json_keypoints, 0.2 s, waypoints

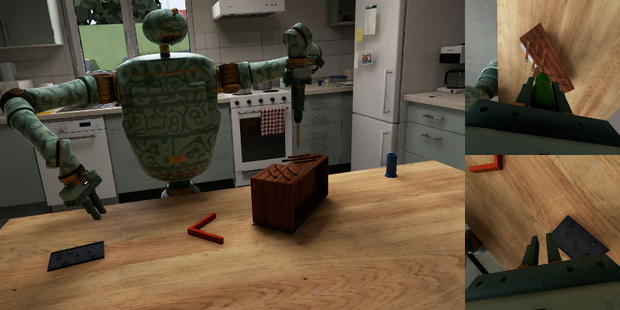R 480 -249 117, -15 31 -94, 83 -47 -29, 16. L 402 398 356, 0 -1 -100, 100 0 0, 35. Base. Camera 1479 -29 538, -94 17 -28, 20 98 -7
{"right": {"points": [497.8, -286.9, 229.8, 464.8, -240.8, 122.5, 494.6, -257.7, 112.1]}, "left": {"points": [402.1, 398.5, 475.6, 429.0, 397.6, 355.5, 374.5, 397.6, 355.7]}, "base": [0.0, 0.0, 0.000]}

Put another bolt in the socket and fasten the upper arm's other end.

{"right": {"points": [494.3, -291.4, 222.2, 468.9, -256.6, 108.8, 497.1, -277.7, 101.7]}, "left": {"points": [401.0, 446.3, 465.1, 422.8, 446.4, 345.0, 378.2, 446.4, 345.2]}}
